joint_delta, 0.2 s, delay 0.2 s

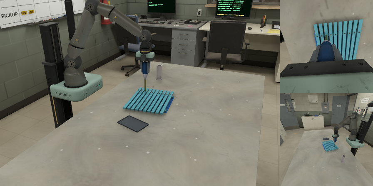R joints -30 21 -15 104 6 57 95, 500 149 174, -1 0 -100, 99 12 0, 33. Torso joints 432. Base. Camera 1155 -1228 725, -41 81 -42, 90 44 -2

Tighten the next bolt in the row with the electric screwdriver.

R500503500504501492499489
